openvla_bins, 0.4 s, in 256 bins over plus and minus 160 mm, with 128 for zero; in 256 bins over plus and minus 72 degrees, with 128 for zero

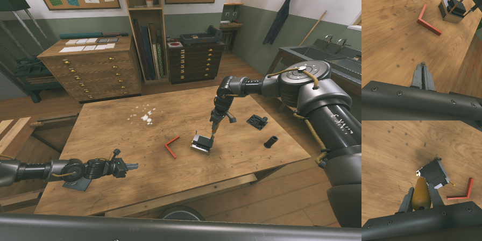R 217 34 751, 0 66 75, -69 55 -47, 35. L -269 272 714, 62 23 75, 66 36 -66, 4. Base. Camera 799, 0 -66 -75

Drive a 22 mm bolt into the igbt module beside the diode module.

128 129 129 128 128 128 0 204 112 134 147 145 124 0 128 128 128
